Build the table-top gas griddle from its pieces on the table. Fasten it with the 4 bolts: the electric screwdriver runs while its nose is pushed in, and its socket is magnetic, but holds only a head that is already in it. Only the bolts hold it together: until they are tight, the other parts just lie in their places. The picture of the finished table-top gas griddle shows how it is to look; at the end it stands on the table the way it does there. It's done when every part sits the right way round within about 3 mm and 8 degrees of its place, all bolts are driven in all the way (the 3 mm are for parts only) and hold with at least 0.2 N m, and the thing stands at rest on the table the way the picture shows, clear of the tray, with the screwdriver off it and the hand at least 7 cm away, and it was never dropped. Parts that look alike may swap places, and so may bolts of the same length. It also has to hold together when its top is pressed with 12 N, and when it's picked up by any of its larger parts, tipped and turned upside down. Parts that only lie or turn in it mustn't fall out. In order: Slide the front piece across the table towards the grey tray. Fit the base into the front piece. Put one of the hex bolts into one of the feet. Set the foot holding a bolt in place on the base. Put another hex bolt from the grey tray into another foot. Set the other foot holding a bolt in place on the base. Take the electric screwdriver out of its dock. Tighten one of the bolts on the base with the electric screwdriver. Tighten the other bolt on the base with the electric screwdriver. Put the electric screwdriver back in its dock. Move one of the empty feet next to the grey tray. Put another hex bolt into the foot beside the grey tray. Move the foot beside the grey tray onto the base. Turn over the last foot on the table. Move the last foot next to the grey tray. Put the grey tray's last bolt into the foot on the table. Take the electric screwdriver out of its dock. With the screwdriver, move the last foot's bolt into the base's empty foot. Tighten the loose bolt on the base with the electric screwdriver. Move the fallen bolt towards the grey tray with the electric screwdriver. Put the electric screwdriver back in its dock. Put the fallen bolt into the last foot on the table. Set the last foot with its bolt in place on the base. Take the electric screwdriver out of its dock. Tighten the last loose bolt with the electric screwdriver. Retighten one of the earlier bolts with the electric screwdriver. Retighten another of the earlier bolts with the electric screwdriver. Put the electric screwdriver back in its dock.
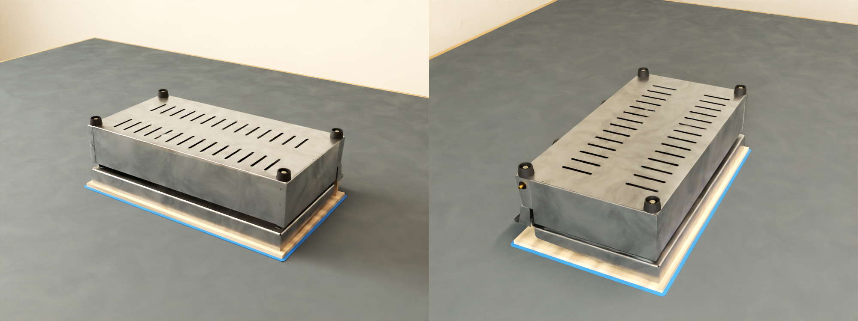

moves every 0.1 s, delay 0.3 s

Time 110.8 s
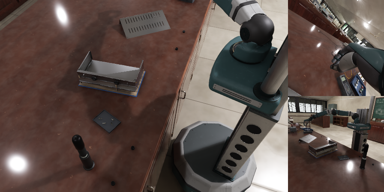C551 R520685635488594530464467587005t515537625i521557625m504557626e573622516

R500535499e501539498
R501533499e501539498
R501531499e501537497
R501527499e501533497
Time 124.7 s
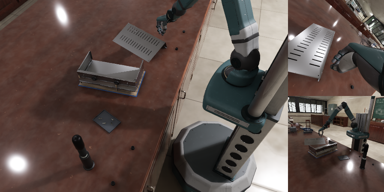C551 R526712547499600499445500583005t515537624i521557625m504557626e579594477

R504497495494515509500
R504497495494515509500i500501500m500501500
R504497496494515509500
R504496496494516509500
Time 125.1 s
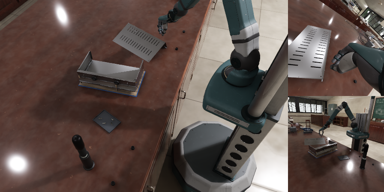C551 R527711545487599494462500592006t515536624i521557625m504557626e580593475

R504497495494516510500
R503497495494516510500
R503497495494515509500
R504497495494515509500t500499500
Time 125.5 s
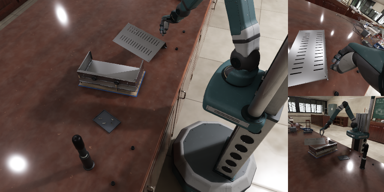C551 R527709543473596490480505598007t515536624i521558625m504558626e582591473

R504498495494515509500
R503498494494515510500
R503497494494515510500
R504497494494515510500i500501500m500501500
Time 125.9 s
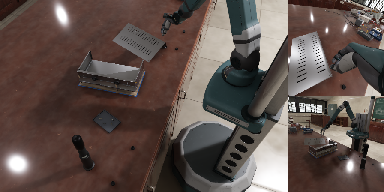C551 R528708541458590490501512599007t515536624i521558625m504558626e583590471

R504498495494515510500
R504499494494515509500
R503498494493514509500
R503497493493515510500t500499500
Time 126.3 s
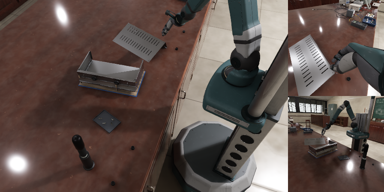C551 R529707539443582493520522596008t515535624i521558625m504558626e585588469

R503497494494515510500
R503497494494514510500
R503497494494514510500
R503498493493515510500i500501500m500501500
